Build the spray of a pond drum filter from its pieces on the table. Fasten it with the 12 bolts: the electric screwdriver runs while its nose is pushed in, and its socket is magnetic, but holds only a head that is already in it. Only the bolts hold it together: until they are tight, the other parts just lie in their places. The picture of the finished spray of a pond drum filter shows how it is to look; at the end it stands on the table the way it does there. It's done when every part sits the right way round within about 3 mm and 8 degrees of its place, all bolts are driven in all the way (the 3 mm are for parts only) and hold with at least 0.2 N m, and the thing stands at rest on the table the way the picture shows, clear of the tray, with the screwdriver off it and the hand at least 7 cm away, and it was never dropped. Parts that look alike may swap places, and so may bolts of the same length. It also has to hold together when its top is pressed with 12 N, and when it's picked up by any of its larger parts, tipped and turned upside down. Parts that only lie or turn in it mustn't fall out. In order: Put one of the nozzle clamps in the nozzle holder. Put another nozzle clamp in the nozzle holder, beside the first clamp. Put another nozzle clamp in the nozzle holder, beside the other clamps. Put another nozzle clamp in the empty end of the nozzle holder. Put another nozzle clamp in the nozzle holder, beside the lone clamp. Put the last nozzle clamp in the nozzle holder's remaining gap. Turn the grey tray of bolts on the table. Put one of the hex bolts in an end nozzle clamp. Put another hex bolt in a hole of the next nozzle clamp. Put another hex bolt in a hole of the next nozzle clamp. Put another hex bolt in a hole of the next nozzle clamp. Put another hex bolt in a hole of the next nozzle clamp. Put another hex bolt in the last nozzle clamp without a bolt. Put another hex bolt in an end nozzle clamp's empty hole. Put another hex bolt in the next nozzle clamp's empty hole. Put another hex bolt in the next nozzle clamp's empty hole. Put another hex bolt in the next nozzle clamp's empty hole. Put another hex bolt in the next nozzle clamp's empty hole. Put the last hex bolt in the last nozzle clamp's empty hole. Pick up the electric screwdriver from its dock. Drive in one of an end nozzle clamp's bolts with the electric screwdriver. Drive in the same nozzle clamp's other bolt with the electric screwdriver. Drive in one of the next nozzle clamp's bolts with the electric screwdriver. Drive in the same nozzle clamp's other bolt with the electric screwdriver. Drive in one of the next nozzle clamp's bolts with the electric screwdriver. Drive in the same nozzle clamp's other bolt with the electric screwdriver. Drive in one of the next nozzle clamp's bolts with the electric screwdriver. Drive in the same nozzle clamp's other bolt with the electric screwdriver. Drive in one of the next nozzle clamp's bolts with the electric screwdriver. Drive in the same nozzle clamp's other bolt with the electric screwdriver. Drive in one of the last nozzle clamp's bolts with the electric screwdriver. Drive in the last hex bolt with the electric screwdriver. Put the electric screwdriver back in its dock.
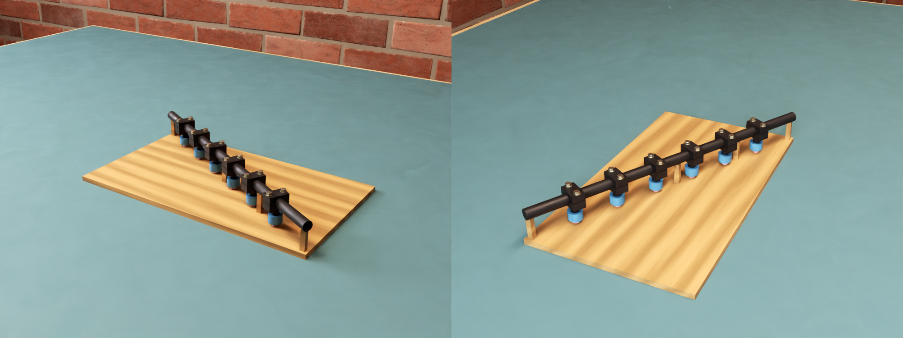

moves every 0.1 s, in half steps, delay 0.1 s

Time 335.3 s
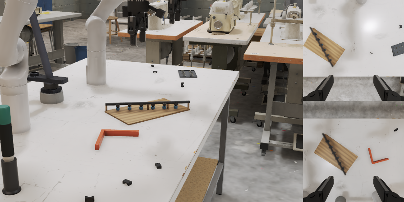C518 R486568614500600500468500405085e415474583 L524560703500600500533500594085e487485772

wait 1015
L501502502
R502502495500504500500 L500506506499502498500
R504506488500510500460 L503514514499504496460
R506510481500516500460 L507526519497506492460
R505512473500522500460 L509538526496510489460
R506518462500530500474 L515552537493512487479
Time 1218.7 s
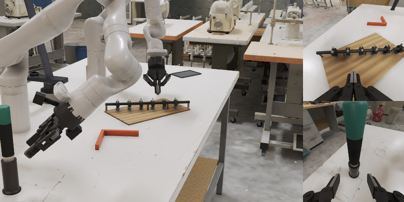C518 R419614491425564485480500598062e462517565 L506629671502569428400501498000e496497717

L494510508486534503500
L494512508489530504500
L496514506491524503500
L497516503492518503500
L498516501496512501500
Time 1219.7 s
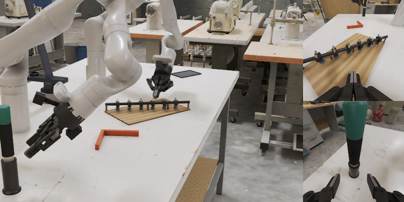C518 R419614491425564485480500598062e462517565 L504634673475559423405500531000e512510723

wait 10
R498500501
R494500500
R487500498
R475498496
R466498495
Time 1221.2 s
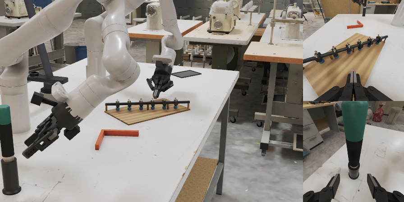C518 R417614491425564485480500598062e462516565 L504634673475559423405500531000e512510723

R460500495
R462502494
R466502495
R473500495
R479498495
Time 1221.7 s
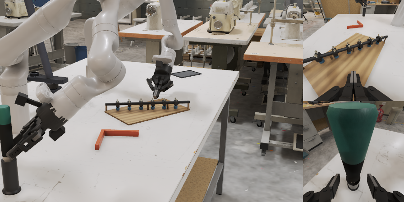C518 R408614489425564485480500598062e459514563 L504634673475559423405500531000e512510723

R482498498
R490498497
R493500498
hold
hold
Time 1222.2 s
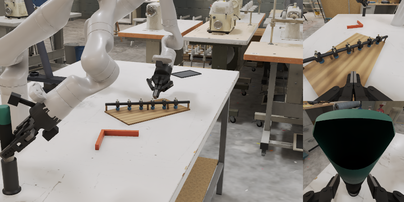C518 R404614489425564485480500598062e458513562 L504634673475559423405500531000e512510723

R500500500500500500460
R500500500500500500460e506506504
R500500500500500500460
R503500501500500500460
R500498500500500500463
hold
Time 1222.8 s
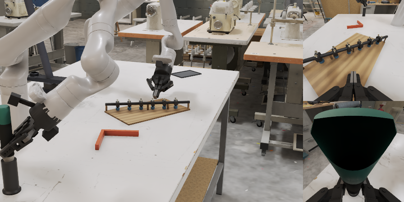C518 R404614489425564485480500598030e459514562 L504634673475559423405500531000e512510723

hold
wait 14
L500502500
L501504502
L500510500
L500514500
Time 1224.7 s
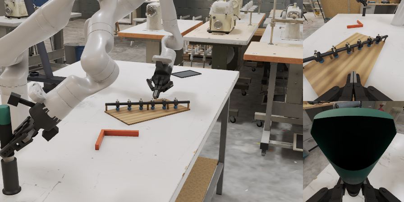C518 R404614489425565485480500598030e459513562 L504635673475559423405500531000e512511723

L497514499
L498512501
L500512500e506512492
L501510502
L500510500
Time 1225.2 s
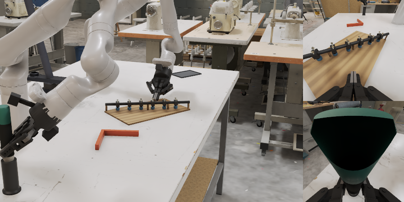C518 R404614489425565485480500598030e459513562 L504638673475559423405500531000e514514722

L500514500
L500516500
L498518501502500499500
L498520501
L498522501
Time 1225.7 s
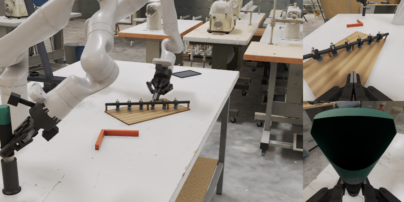C518 R404614489425565485480500598030e459513562 L504638673475558423405501532000e515514722

hold
hold
hold
hold
hold
hold
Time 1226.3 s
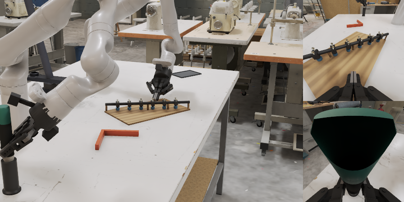C518 R404614489425565485480500598030e459513562 L504638673475558422405501532000e515515722

hold
hold
hold
hold
hold
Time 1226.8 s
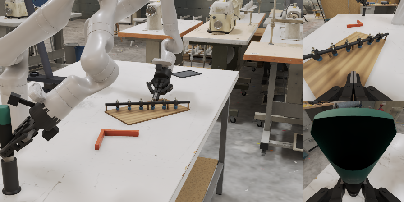C518 R404614489425565485480500598030e459513562 L504638673475558422405501532000e515515722

hold
hold
hold
hold
hold
hold
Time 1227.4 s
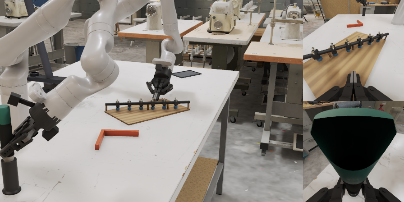C518 R404614489425565485480500598030e459513562 L504638673475558422405501532000e515515722

hold
hold
hold
hold
hold
hold
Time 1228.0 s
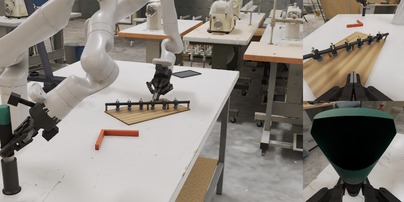C518 R404614489425565485480500598030e459513562 L504638673475558422405501532000e515515722

hold
hold
hold
hold
hold
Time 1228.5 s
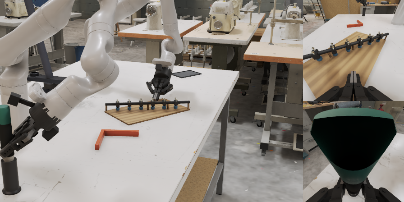C518 R404614489425565485480500598030e459513562 L504638673475558422405501532000e515515722

hold
hold
hold
hold
hold
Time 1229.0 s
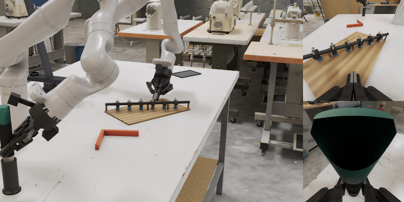C518 R404614489425565485480500598030e459513562 L504638673475558422405501532000e515515722

hold
hold
hold
hold
hold
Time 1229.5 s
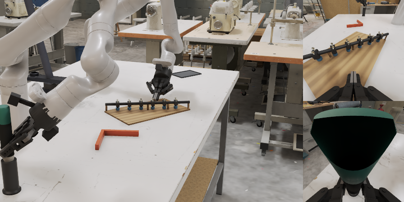C518 R404614489425565485480500598030e459513562 L504638673475558422405501532000e515515722

hold
hold
hold
hold
hold
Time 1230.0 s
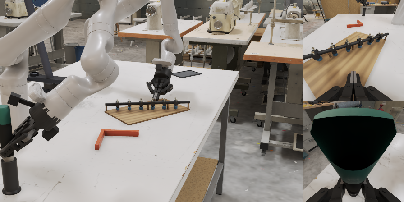C518 R404614489425565485480500598030e459513562 L504638673475558422405501532000e515515722

hold
hold
hold
hold
hold
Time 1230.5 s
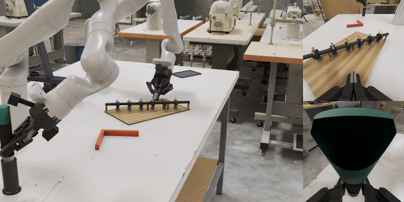C518 R404614489425565485480500598030e459513562 L504638673475558422405501532000e515515722

hold
hold
R500498500
R502494499
R502484499
R502474499
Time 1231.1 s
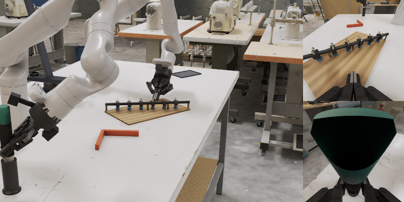C518 R404614489425565485480500598030e459513562 L504638673475558422405501532000e515515722

R503464501
R503456501
R503450501
R502450499
R502448499
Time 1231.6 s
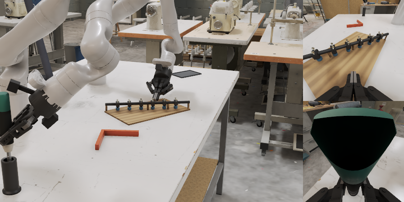C518 R405604489425565485480500598030e455507565 L504638673475558422405501532000e515515722

R500446500
R498446501
R500450500
R504456505500502500500
R510462516501506496500e486482514
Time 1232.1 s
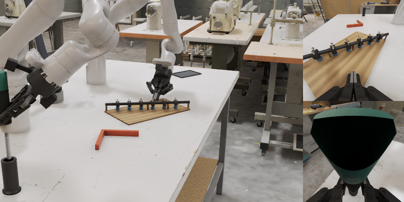C518 R405591489425565485480500598030e449500568 L504638673475558422405501532000e515515722

R519472529500508489500
R531484544503512484500
R541498562504516482500
R553506572503520478500
R558512579502522476500
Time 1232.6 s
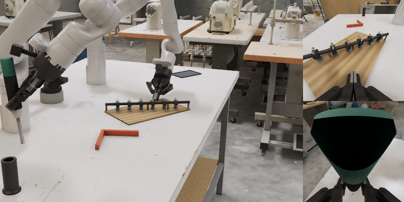C518 R411585498432573492489500599030e444494572 L504638673475558422405501532000e515515722

R559514583502522476500e484480533
R560516585501522480500
R562514584500522483500
R557512584499524485500
R558510585500524487500
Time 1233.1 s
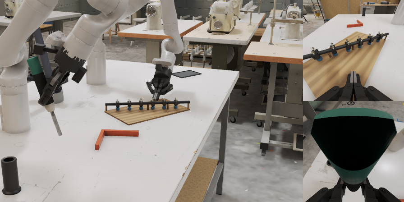C518 R426589519446584504508501600030e440489581 L504638673475558422405501532000e515515722

R556510586499524490500
R558506585499524492500e498494541
R562504584500524494500
R564504583501524496500
R566506585501524497500
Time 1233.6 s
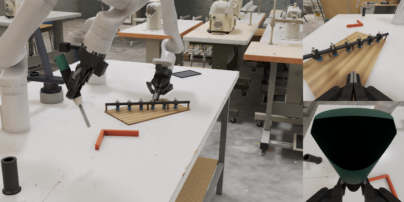C518 R441591541456589513529501596030e439486591 L504638673475558422405501532000e515515722

R567508586500524500500e520514538
R565510587501524502500
R564510585503524501500
R566510583505526502500
R566508583506526504500e530528525
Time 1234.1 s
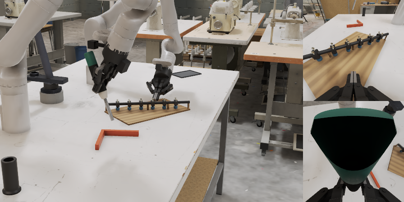C518 R458594564460589522550501587030e443490600 L504638673475558422405501532000e515515722

R563506582504526505500
R562502580506528504500
R562502578506528506500
R560504574509528507500
R561502576509528507500e528532513
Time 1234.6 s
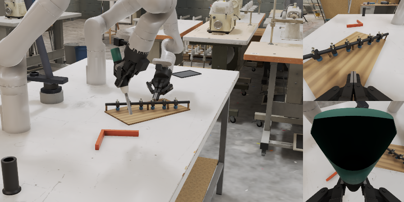C518 R475595585463586534569501572030e450497606 L504638673475558422405501532000e515515722

R564502577510528505500
R565502581510528505500
R564500579511530507500
R563498582513532506500
R565498581514532503500e509510495
